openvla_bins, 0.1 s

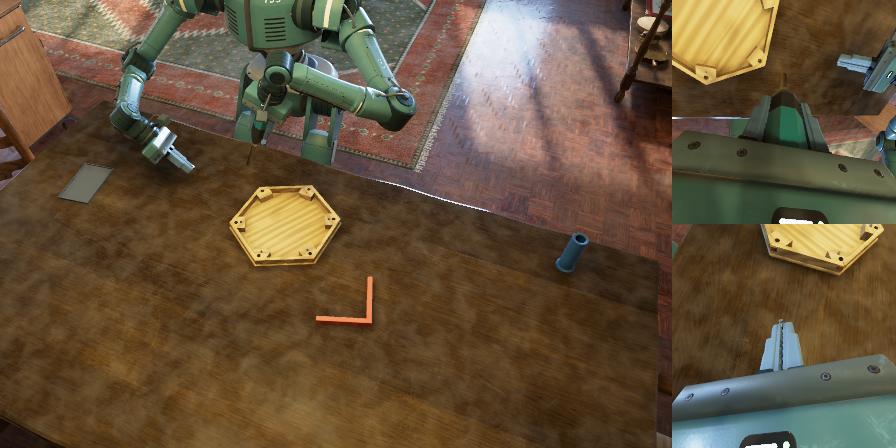R -419 -160 1473, 69 61 40, -5 59 -81, 2. L -195 -239 1325, -33 51 79, -86 -50 -3, 34. Base. Camera 1111, 0 -64 -77

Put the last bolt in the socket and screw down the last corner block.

145 129 126 134 143 124 0 128 128 128 128 128 128 0 128 128 128
